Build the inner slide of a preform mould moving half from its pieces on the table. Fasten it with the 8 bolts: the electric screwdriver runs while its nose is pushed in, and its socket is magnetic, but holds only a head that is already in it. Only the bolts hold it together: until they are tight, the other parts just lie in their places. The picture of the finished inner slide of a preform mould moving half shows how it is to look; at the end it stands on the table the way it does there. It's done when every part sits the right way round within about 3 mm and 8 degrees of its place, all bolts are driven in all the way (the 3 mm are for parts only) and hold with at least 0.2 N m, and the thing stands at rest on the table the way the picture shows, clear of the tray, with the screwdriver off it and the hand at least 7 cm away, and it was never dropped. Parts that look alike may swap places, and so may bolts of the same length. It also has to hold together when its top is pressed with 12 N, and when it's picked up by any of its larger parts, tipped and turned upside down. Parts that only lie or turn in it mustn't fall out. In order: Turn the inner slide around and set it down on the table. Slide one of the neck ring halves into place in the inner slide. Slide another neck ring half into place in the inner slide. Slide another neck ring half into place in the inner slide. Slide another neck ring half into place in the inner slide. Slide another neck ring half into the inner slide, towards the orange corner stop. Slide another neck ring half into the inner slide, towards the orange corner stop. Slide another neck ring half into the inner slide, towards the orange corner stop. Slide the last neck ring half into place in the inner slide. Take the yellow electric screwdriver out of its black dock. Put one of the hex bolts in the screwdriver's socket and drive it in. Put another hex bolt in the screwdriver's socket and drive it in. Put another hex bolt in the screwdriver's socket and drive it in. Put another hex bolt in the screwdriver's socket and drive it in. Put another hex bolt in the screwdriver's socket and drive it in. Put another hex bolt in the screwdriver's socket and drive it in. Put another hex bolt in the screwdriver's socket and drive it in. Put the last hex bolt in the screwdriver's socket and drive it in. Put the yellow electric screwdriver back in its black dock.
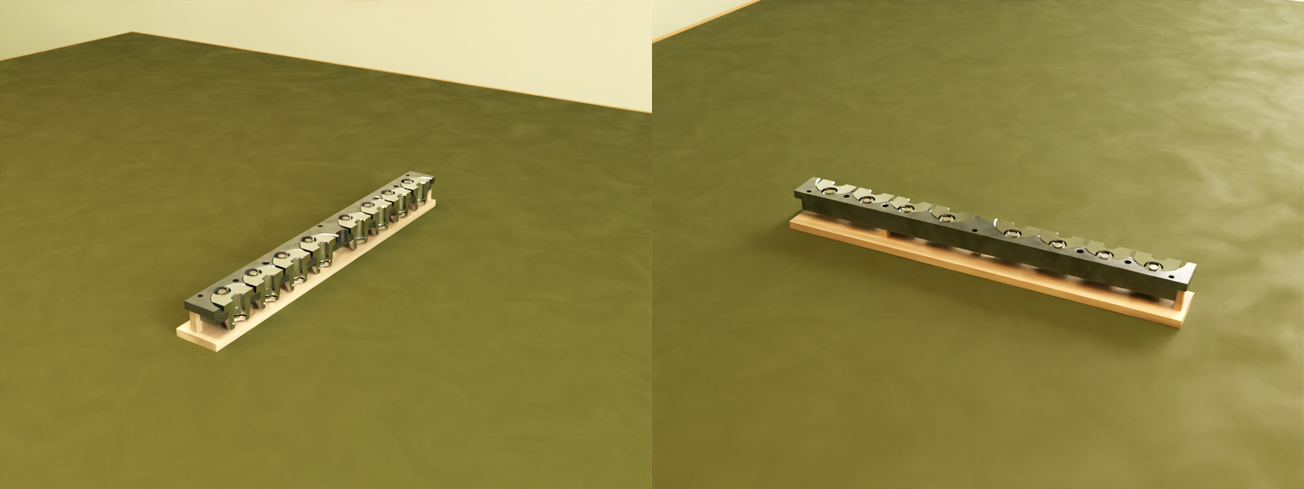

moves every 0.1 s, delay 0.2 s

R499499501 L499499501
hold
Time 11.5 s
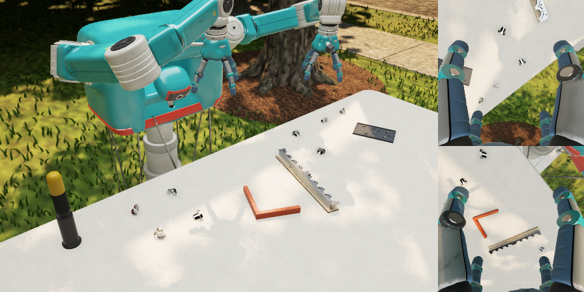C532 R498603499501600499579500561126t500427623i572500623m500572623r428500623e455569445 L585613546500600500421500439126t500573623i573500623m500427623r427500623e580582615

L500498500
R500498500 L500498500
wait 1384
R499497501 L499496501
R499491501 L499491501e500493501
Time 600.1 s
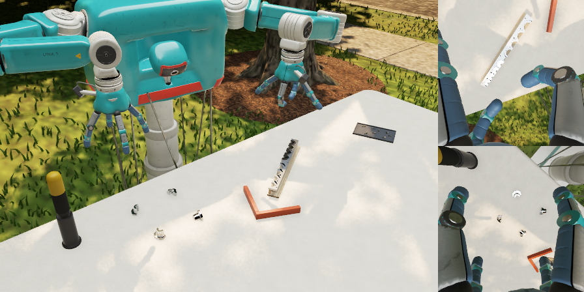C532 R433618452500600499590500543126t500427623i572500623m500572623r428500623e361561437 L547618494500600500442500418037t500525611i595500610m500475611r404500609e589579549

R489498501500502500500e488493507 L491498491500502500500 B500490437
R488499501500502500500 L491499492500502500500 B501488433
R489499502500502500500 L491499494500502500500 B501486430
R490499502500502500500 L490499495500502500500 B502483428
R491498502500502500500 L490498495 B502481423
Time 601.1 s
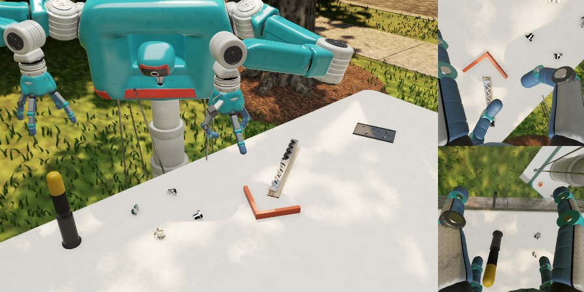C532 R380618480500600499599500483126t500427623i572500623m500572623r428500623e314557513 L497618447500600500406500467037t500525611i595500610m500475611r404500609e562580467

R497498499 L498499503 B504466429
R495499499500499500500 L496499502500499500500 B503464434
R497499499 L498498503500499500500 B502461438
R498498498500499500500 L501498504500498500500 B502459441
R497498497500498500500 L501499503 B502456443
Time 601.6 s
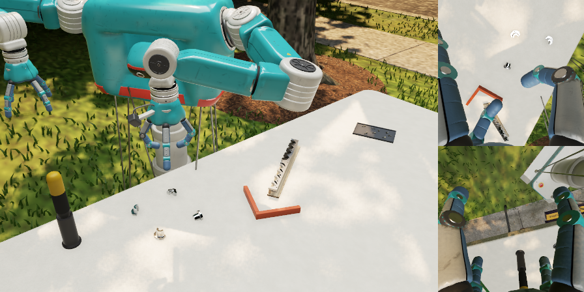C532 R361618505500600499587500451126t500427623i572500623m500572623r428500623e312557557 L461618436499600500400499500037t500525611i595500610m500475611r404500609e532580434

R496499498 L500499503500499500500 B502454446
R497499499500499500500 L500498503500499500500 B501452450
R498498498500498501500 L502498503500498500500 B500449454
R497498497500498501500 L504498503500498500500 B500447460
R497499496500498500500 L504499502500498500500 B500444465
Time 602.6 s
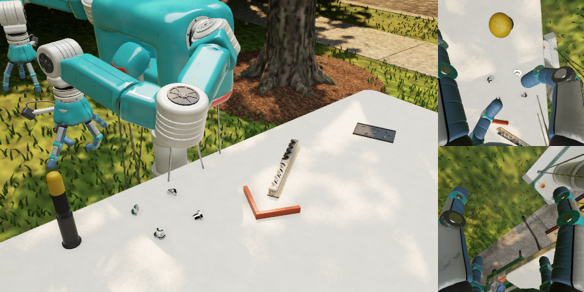C532 R349618539499600500563500423126t500427623i572500623m500572623r428500623e330558609 L417618439499600500407500537037t500525611i595500610m500475611r404500609e477580403

R500498497 L507498501 B496436488
R499499498499498500500 L505498502500498500500 B496434500
R499499492500497500500 L508499498500497500500 B496434503
R502498496 L507499499 B492435492
R502498505500501500500 L499498503500501500500 B483435489
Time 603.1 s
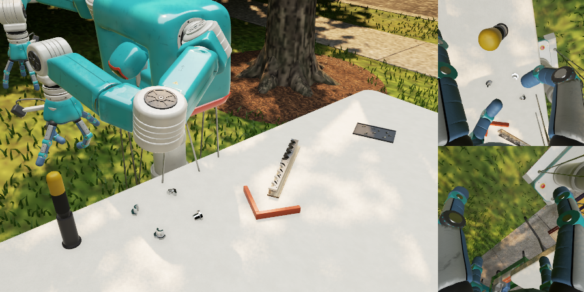C532 R347618538500600499564500423126t500427623i572500623m500572623r428500623e330559608 L416618439500600500407500536037t500525611i595500610m500475611r404500609e477580401

R502498510499502500500 L495497505500502500500 B471437480
R504498512499502501500 L495496506499502500500 B460438478
R504498509500502501500 L496498504499502501500 B450439477
L498499501 B442440477
R502498502500501500500 L500499500500501500500 B436441477
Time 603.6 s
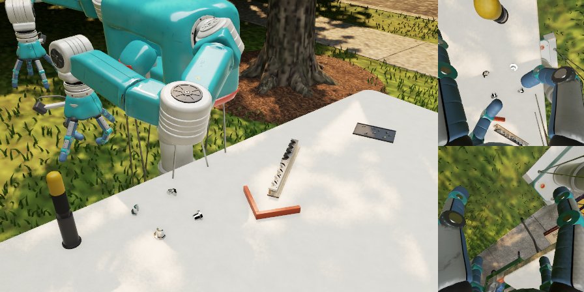C532 R357618547499600499565500424126t500427623i572500623m500572623r428500623e342558619 L427618448500600500406500535037t500525611i595500610m500475611r404500609e490580413

R503498501 L502498500 B434442477
R502499499 L502498499 B435444477
R502499498 L502499498 B439444477
R501499498 L501499498 B446445478
R501498497 L501499498 B455446478
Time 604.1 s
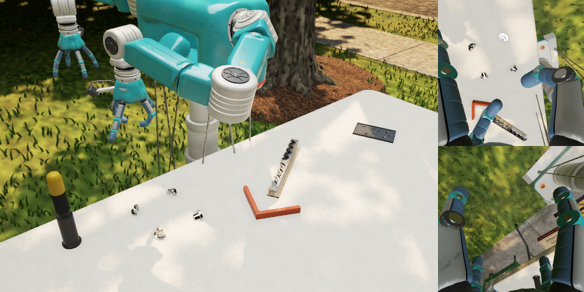C532 R382618569499600499564500423126t500427623i572500623m500572623r428500623e365558640 L451618469500600500407500536037t500525611i595500610m500475611r404500609e514580435

L501499498 B467446478
R500499497 L501499497 B480446477
R500500497
L499500498
R500499499 L501499500
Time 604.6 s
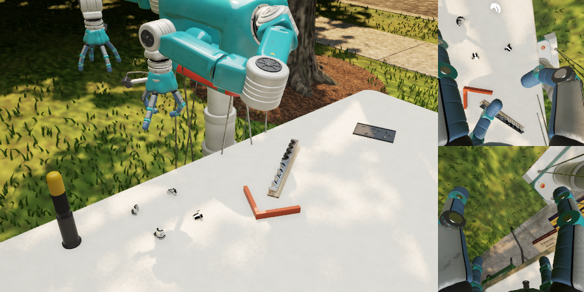C532 R395618579499600499564500423126t500427623i572500623m500572623r428500623e376559650 L464618479499600499407500536037t500525611i595500610m500475611r404500609e523580443

R500498491500497500500 L509498497500497500500
R500498483500495500500 L516498493500495500500
R500498487500496500500 L514498495500496500500
R501498499500499500500 L504498501500499500500
R501499508500502500500 L495498504500502500500
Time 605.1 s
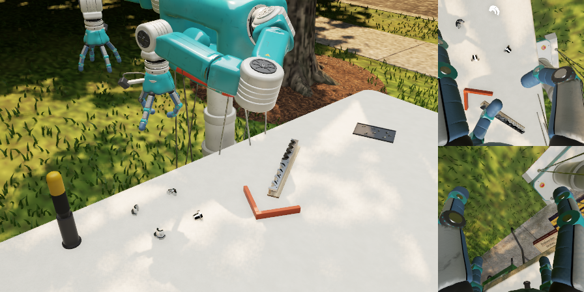C532 R395618576500600500565500424126t500427623i572500623m500572623r428500623e374560645 L465618477500600500406500534037t500525611i595500610m500475611r404500609e527579442

R501499508 L494499503
R501499503 L499499501
R501499497500499500500 L504498499 B500500504
R501499496 L505498499500499500500 B496499505
B483500501
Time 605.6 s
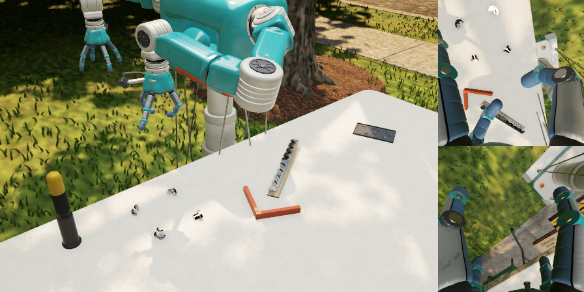C532 R395618580500600500563500422126t500427623i572500623m500572623r428500623e376560648 L462618479500600500407500538037t500525611i595500610m500475611r404500609e523579441

R502498503 L501498502 B468500500
R505496510500502501500 L500496506500502501500 B457503486
R504497510 L496497505 B451502491
L496499501 B453502493
L500500499 B462502493
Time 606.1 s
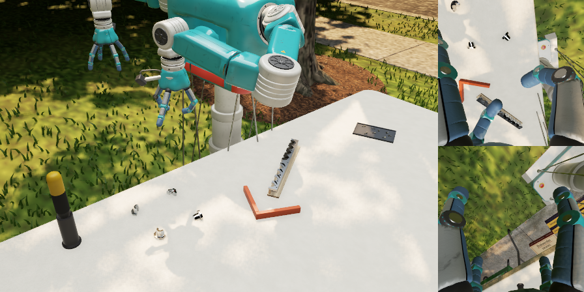C532 R406618588499600500564501423126t500427623i572500623m500572623r428500623e389560659 L474617488500600500407500537037t500525611i595500610m500475611r404500609e537580453

R499500497 L501500498 B477502495
R499499497 L501499498
R497500494500499499500 L501500496500499500500 B497502503
R498500491500498500500 L505500495500498500500 B499502511
R502498490500497500500 L512497497500497500500 B500502521
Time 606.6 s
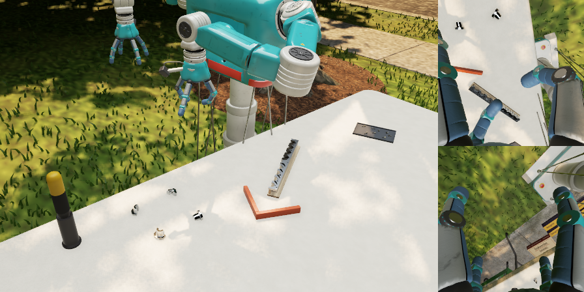C532 R416618598499600500563500422126t500427623i572500623m500572623r428500623e397560667 L484618497499600500407499537037t500525611i595500610m500475611r404500609e545580460

R503497487500496500500 L515497497500496500500 B501502530
R502498485500496500500 L515499496500496500500 B501503537
R502499485500497500500 L513499495500497500500 B501504542
R503499488500497500500 L512499496500497500500 B500505546
R503498491 L511498497 B500507550
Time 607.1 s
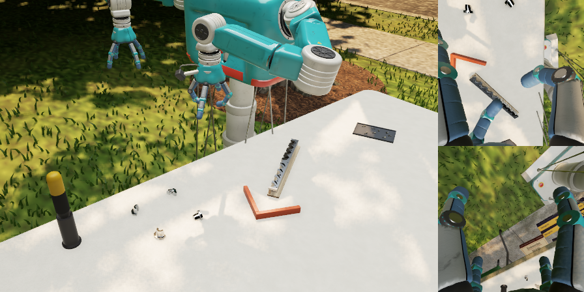C532 R417618582500600500574500433126t500427623i572500623m500572623r428500623e388562645 L498618492499600500403499523037t500525611i595500610m500475611r404500609e566579463

R504498492499498500500 L510498498500498500500 B500508555
R505499490499498500500 L511499497500498500500 B501510560
R506498490500497500500 L512499498500498500500 B501512565
R506498490 L511499498500498500500 B501514567
R507499492500498501500 L510499499500498500500 B501516571
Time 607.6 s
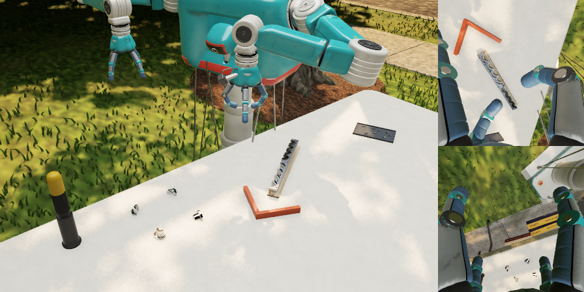C532 R423618556500600499588500453126t500427623i572500623m500572623r428500623e380563610 L524618490499600500400499498037t500525611i595500610m500475611r404500609e598578478

R507499493 L511498499500498500500 B502518576
R508498493500498500500 L511498500500498500500 B503520579
R508498494 L510499500 B504522580
R507499497 L507499500 B504525576
R504499500 L504498499 B504528572
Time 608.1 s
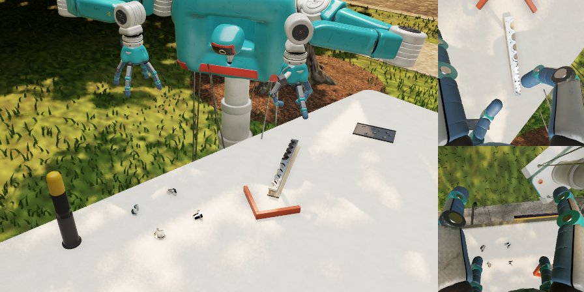C532 R441618527500600500599500484126t500427623i572500623m500572623r428500623e382564563 L558618497499600499406499466037t500525611i595500610m500475611r404500609e632576511

R502499502500501500500 L502498498 B504530571
R504498502 L504499498 B504533572
R505499502 L505499498500501500500 B503536567
R503499503500501500500 L503498498500502500500 B503538563
R500498504 L501498498 B502541559
